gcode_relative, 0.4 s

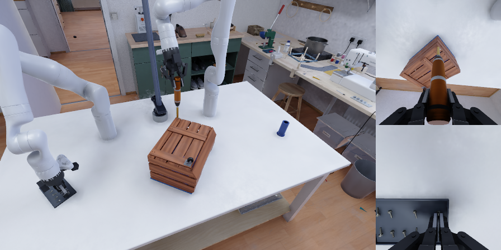R 405 -530 28, 0 0 -100, 86 51 0, 2. L 234 43 373, 47 6 -88, -14 99 -1, 31. Camera 1016 -216 807, -71 29 -64, 36 93 3

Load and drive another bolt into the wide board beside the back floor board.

T1 G91 G1 X0.0 Y0.0 Z0.0 A0.0 B0.0 C0.0 S1.7
T2 G91 G1 X0.0 Y0.0 Z0.0 A0.0 B0.0 C0.0 S1.1
